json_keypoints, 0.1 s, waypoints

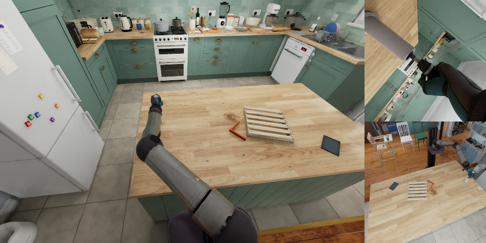R 884 175 189, 75 -65 -12, 63 76 -15, 0, tips 35 64 103, 20 38 67, 6 37 66, -9 33 62, -22 32 60. Base. Camera 24 145 809, 70 -9 -71, -13 -99 0
{"arm": {"points": [793.1, 252.6, 203.1, 877.2, 167.4, 190.8, 889.9, 182.6, 187.8], "thumb": [35.1, 64.2, 102.7], "index": [20.3, 38.5, 67.0], "middle": [5.9, 36.8, 66.3], "ring": [-9.4, 33.4, 62.2], "little": [-22.1, 32.0, 59.6]}, "base": [0.0, 0.0, 0.000]}

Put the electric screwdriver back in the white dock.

{"arm": {"points": [791.9, 250.8, 186.1, 877.0, 166.6, 172.8, 889.4, 182.0, 170.0], "thumb": [33.9, 65.8, 101.6], "index": [20.2, 44.8, 58.2], "middle": [6.1, 43.4, 58.2], "ring": [-10.7, 44.1, 54.5], "little": [-22.1, 40.0, 47.6]}, "base": [-0.1, -0.2, 0.000]}
